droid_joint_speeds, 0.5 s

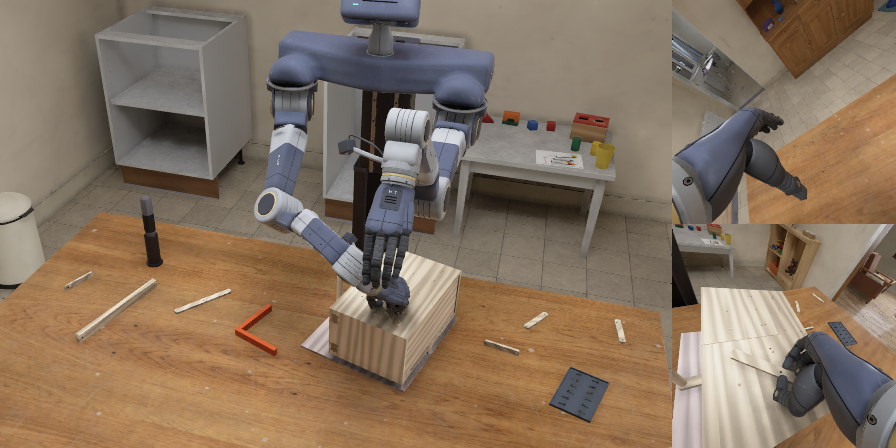R joints -15 57 -51 46 80 -95 -67, 385 122 163, -25 -17 -95, -56 83 0, 4, tips 18 33 107, 18 58 108, 7 45 63, -11 43 56, -22 42 51. L joints -4 87 -2 51 -1 -101 4, 682 158 502, 0 0 -100, -100 0 0, 96, tips 15 12 123, 21 -106 124, 4 -106 125, -13 -107 122, -28 -104 102. Torso joints 654. Base. Camera 1698 364 1230, -81 -23 -53, -28 96 2

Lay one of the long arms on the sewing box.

[-0.01, -0.01, 0.00, -0.03, -0.01, 0.01, -0.02, 1.00, 0.000, 0.000, 0.000, 0.000, 0.000, 0.000, 0.000, 0.000, 0.000, 0.000, 0.000, 0.000, 0.000, 0.000, 0.000, 0.00, 0.00, 0.00, 0.00, 0.00, 0.00, 0.00, 0.00, 0.000, 0.000, 0.000, 0.000, 0.000, 0.000, 0.000, 0.000, 0.000, 0.000, 0.000, 0.000, 0.000, 0.000, 0.000, 0.000, 0.000, 0.000, 0.000]
